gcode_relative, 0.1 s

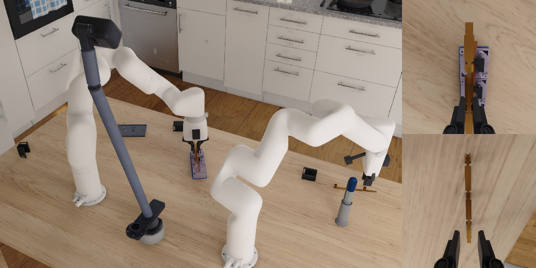R 593 -659 70, 0 0 -100, 95 31 0, 26. L 426 36 96, 0 0 -100, 53 -85 0, 10. Camera -847 -647 1240, 71 37 -60, 46 -89 0

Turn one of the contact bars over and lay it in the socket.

T2 G91 G1 X0.4 Y-0.4 Z-5.5 A0.4 B0.1 C0.0 S0.4
